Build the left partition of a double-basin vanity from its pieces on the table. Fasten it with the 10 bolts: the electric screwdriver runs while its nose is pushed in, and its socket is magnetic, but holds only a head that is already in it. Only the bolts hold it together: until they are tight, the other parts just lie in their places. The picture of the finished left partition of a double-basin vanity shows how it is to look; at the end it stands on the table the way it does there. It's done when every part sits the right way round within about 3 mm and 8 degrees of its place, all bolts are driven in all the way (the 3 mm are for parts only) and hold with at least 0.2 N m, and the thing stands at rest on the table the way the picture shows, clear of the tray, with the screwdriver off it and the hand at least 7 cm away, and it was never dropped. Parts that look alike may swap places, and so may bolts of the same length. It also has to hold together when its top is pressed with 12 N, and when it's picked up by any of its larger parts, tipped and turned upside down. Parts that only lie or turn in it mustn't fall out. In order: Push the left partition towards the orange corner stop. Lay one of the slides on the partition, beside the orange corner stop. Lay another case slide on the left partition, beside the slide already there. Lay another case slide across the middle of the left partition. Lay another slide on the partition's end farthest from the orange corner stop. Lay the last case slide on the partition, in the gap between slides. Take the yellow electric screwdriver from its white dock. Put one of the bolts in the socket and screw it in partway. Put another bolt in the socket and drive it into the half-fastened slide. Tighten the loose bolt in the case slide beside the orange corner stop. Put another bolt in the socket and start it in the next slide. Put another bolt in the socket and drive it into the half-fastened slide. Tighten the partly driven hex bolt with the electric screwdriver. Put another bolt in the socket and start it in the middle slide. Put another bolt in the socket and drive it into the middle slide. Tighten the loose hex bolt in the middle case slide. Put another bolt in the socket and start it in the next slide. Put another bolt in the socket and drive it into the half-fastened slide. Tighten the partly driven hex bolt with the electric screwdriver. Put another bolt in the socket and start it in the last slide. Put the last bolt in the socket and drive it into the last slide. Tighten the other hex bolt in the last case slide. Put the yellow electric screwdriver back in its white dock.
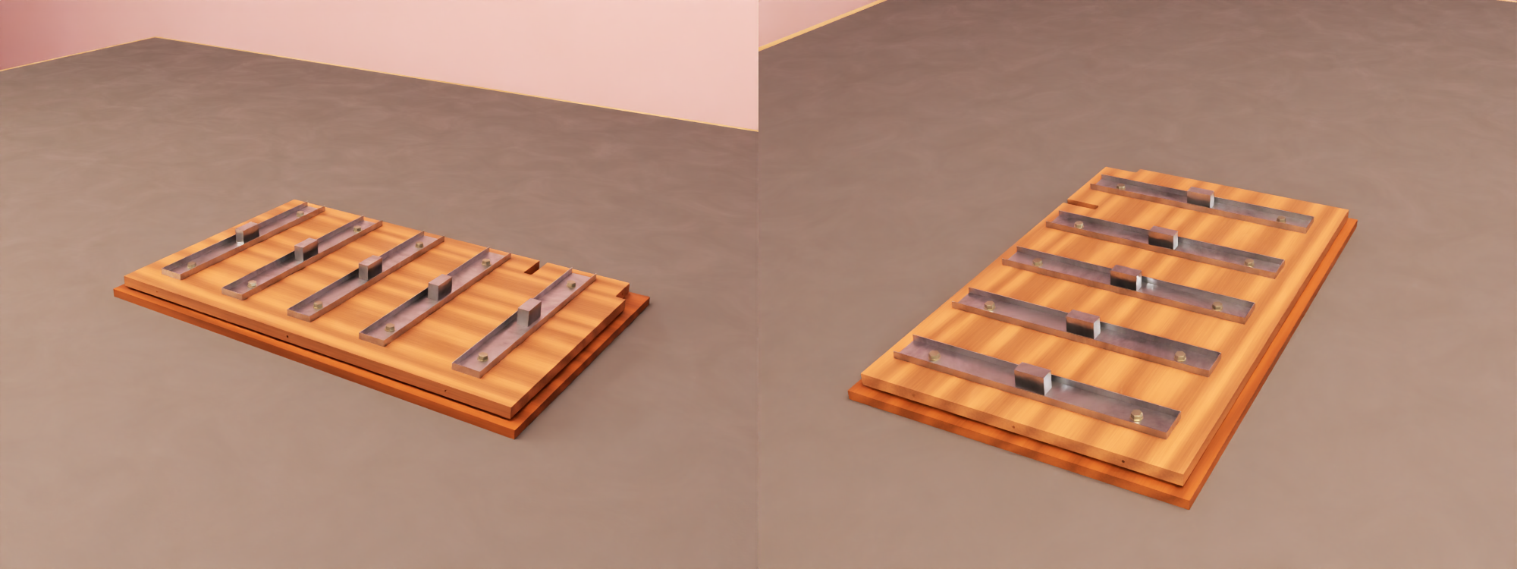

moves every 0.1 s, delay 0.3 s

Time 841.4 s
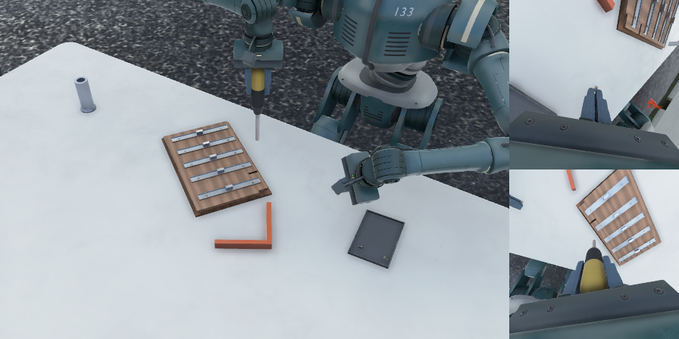C544 R505676503500600501400500501033e465634566 L552719464466579551487442581002e645671448

R525491479499501500500 L478497514500523538500
R526492478e515489472 L478497514499521539500
R526493478500501500500 L478498514498518541500
R523495479 L478498515497515538500
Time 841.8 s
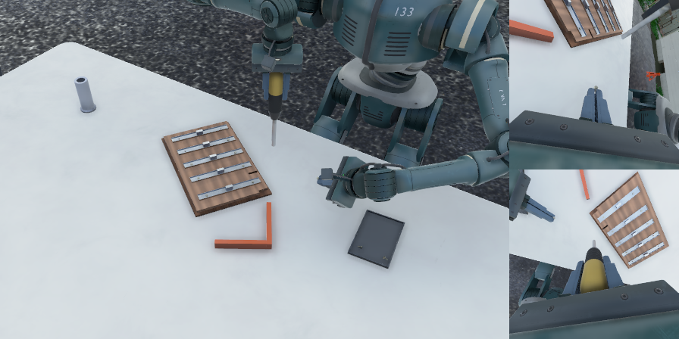C544 R515673494500600501400500502033e469631554 L542718470455558568547450573002e640681452

R520499482 L479500517498510530500
R514501487 L482499517498506521500
R508503494 L488500514499503511500
R502503498 L493500509
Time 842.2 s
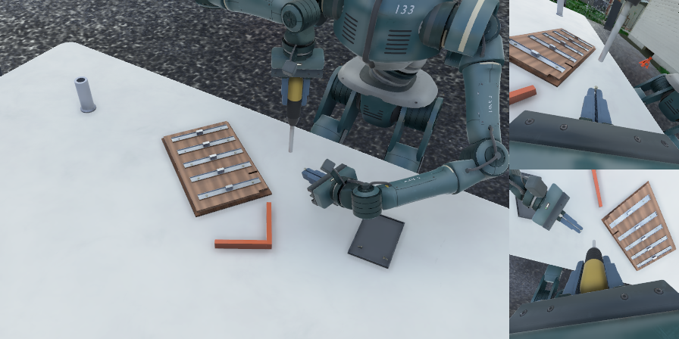C544 R525671485500600502400500504033e476628542 L533717476448533579581488558002e632691459

R500502500 L497500504
hold
R500499500500501500500
hold
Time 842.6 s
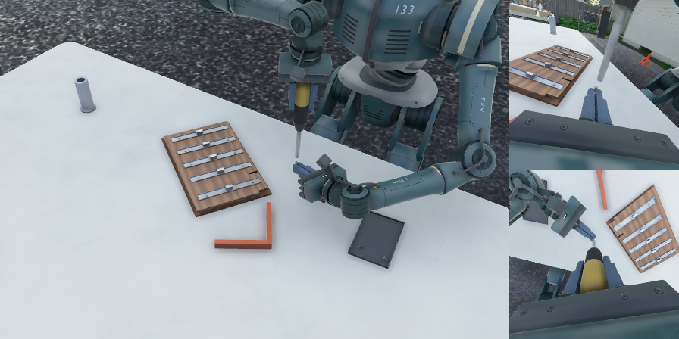C544 R528673483500600501400500504033e479628538 L528717481447527581584500555002e627695462

hold
hold
hold
hold
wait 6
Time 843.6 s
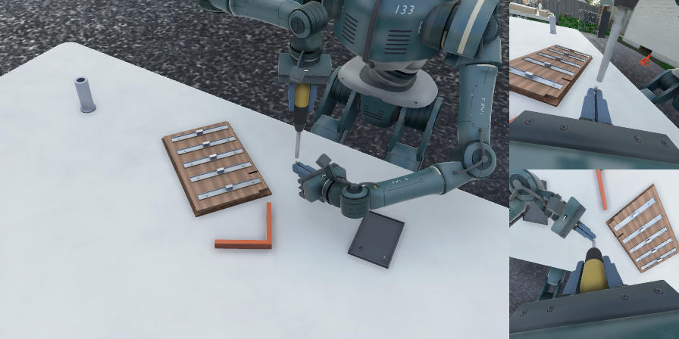C544 R528673483500600501400500504033e479628538 L528717481447527581584500555002e627695462

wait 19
R500500500
R500502499
R500504498
R500504498
R500504499
R500503500
R500503500
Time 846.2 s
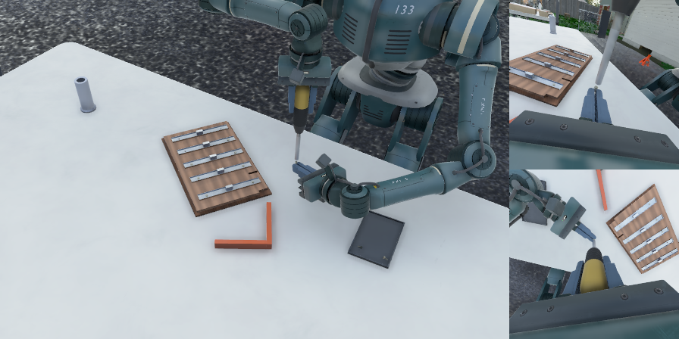C544 R528674482500600501400500505033e479628538 L528717481447527581584500555002e627695462

R500502500500498500500
R500501500500490500500
R500500500500479500500 L500499500
R499500500500464500500
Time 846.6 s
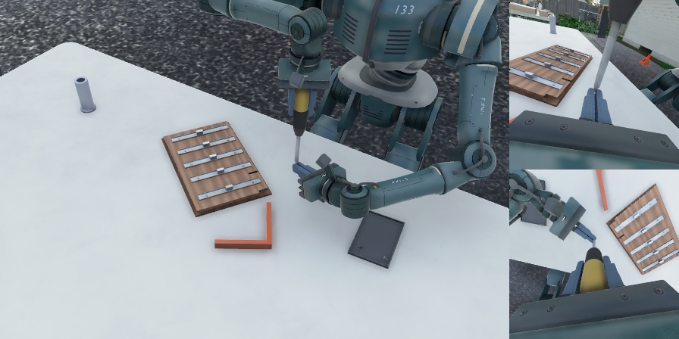C544 R528676482500600501400500504033e479629537 L528717481447527581584500555002e627695462

R499500500500452500500
R499500500500446500500
R500500500500444500500
R500500500500444500500
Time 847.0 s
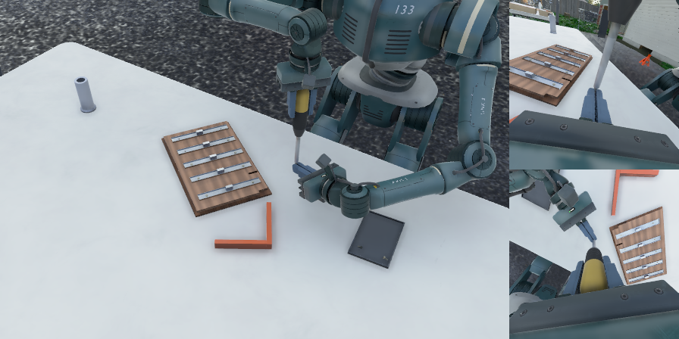C544 R528676482500600501406500467033e479631537 L528718481447527581584500555002e627695462

R500499500500454500500
R500499500500490499500
R500499500501526499500e501495501
R501499499501545499500
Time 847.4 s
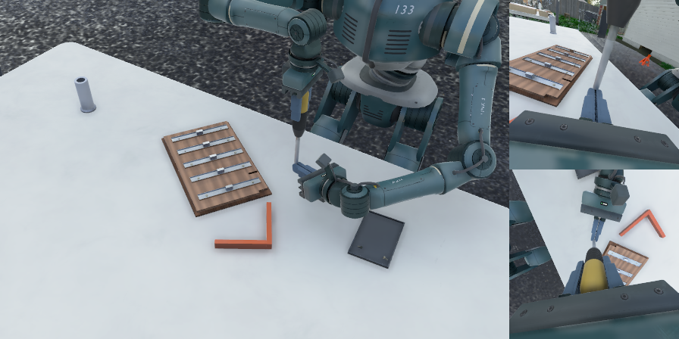C544 R528676481499600501457500410033e479634537 L528717481447527581584500555001e627695462

R501499500500548500500
R501499500500548500500 L500499500
R501500501500548500500
R501500500500547500500
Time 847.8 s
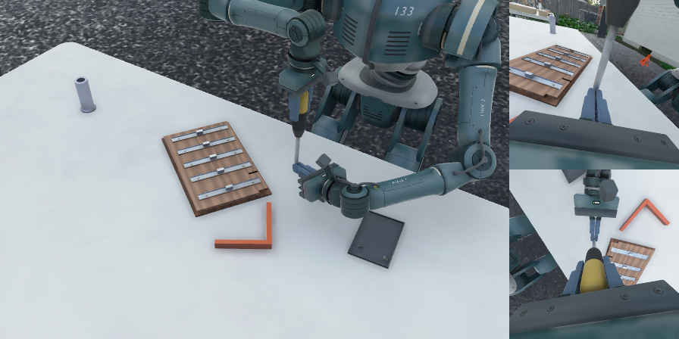C544 R527676481500600502429501430033e479633537 L528717481447527581584500555002e628696462

R501500501499541500500
R500499501500525500500
R500499500
R500500500500501500500
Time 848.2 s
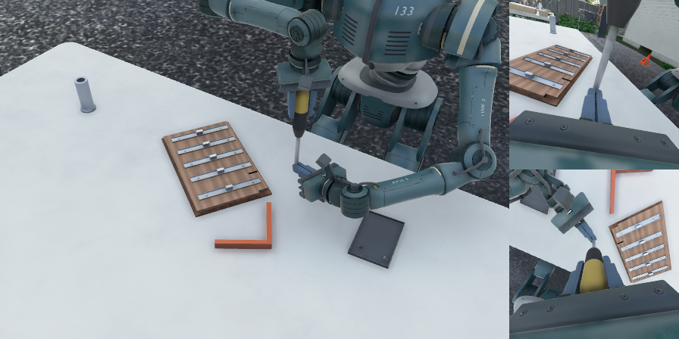C544 R528676482500600502401500490033e479631537 L528717481447527581584500555001e628696462

hold
hold
hold
hold
